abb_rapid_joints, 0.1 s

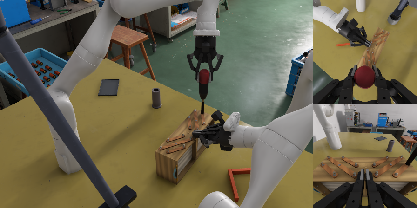R joints -10 50 -16 121 -76 58 -13, 388 -31 144, -13 92 -37, 99 14 0, 3. L joints 20 43 1 50 -25 104 -57, 506 41 306, -40 -29 -87, -59 81 0, 35. Camera -348 -544 945, 57 56 -60, 68 -73 -4
T_ROB_R: MoveAbsJ [-9.9,50.1,-16.5,121.3,-75.8,58.0,-13.2], vmax, fine, tool0;
T_ROB_R: g_MoveTo 3.4;
T_ROB_L: MoveAbsJ [19.7,43.3,1.2,50.0,-25.2,103.6,-57.0], vmax, fine, tool0;
T_ROB_L: g_MoveTo 35.4;

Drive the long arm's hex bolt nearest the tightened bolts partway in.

T_ROB_R: MoveAbsJ [-9.6,50.1,-16.3,121.4,-75.8,57.5,-13.1], vmax, fine, tool0;
T_ROB_R: g_MoveTo 4.7;
T_ROB_L: MoveAbsJ [19.7,43.3,1.1,48.7,-25.3,104.8,-57.7], vmax, fine, tool0;
T_ROB_L: g_MoveTo 20.5;
